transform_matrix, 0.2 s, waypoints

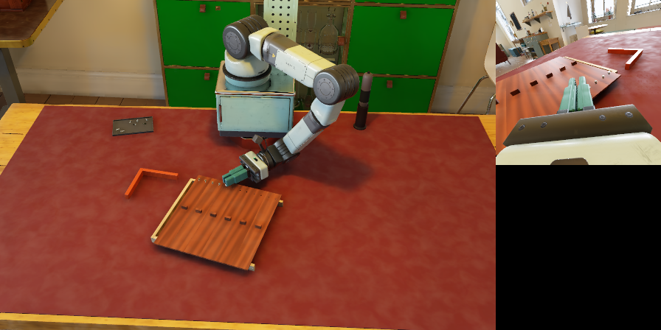R 314 -75 50, 58 -81 -11, -82 -58 0, 6. Camera 1525 58 1129, -77 -4 -64, -5 100 -1
matrix: 0.061 -0.816 0.575 0.314 -0.089 -0.579 -0.811 -0.075 0.994 -0.002 -0.108 0.050; gripper: 0.006

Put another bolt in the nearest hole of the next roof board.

matrix: 0.061 -0.815 0.576 0.315 -0.090 -0.579 -0.810 -0.075 0.994 -0.003 -0.108 0.047; gripper: 0.000
